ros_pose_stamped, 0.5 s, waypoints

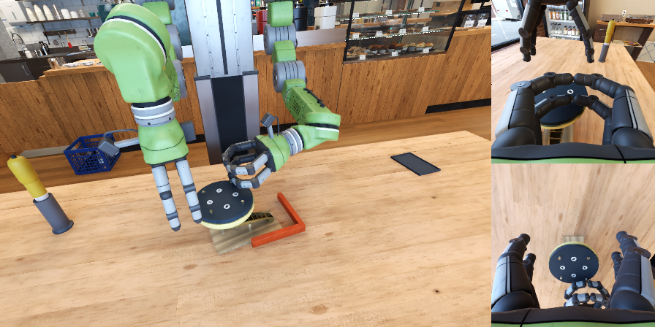R 613 -150 165, 0 0 -100, -97 -26 0, 126, tips 18 -74 146, 18 74 147, -18 74 147, -18 -74 147. L 554 -56 156, 25 -95 -20, -97 -25 0, 0, tips 18 8 130, 18 -8 129, -18 -9 130, -18 9 130. Base. Camera 971 -53 437, -84 8 -53, 14 99 -7
right_pose: {position: {x: 0.6131, y: -0.1499, z: 0.1650}, orientation: {x: 0.794, y: -0.608, z: -0.001, w: 0.001}}
right_gripper: {position: 0.1261}
right_thumb: {thumb_x: 0.0181, thumb_y: -0.0739, thumb_z: 0.1465}
right_index: {index_x: 0.0184, index_y: 0.0740, index_z: 0.1466}
right_middle: {middle_x: -0.0184, middle_y: 0.0741, middle_z: 0.1467}
right_ring: {ring_x: -0.0184, ring_y: -0.0740, ring_z: 0.1465}
left_pose: {position: {x: 0.5538, y: -0.0564, z: 0.1564}, orientation: {x: 0.613, y: -0.474, z: 0.500, w: 0.387}}
left_gripper: {position: 0.0000}
left_thumb: {thumb_x: 0.0185, thumb_y: 0.0075, thumb_z: 0.1296}
left_index: {index_x: 0.0184, index_y: -0.0078, index_z: 0.1293}
left_middle: {middle_x: -0.0184, middle_y: -0.0092, middle_z: 0.1297}
left_ring: {ring_x: -0.0184, ring_y: 0.0086, ring_z: 0.1299}
base: {forward: 0.0000, left: 0.0000, turn_left: 0.000}

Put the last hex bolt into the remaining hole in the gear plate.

right_pose: {position: {x: 0.6129, y: -0.1497, z: 0.1651}, orientation: {x: 0.794, y: -0.608, z: -0.001, w: 0.001}}
right_index: {index_x: 0.0184, index_y: 0.0739, index_z: 0.1466}
right_middle: {middle_x: -0.0184, middle_y: 0.0740, middle_z: 0.1467}
right_ring: {ring_x: -0.0184, ring_y: -0.0739, ring_z: 0.1466}
left_pose: {position: {x: 0.5537, y: -0.0537, z: 0.1506}, orientation: {x: 0.602, y: -0.466, z: 0.514, w: 0.396}}
left_gripper: {position: 0.0004}
left_thumb: {thumb_x: 0.0185, thumb_y: 0.0079, thumb_z: 0.1296}
left_index: {index_x: 0.0184, index_y: -0.0083, index_z: 0.1293}
left_middle: {middle_x: -0.0184, middle_y: -0.0078, middle_z: 0.1295}
left_ring: {ring_x: -0.0184, ring_y: 0.0068, ring_z: 0.1290}
base: {forward: 0.0000, left: -0.0001, turn_left: 0.000}
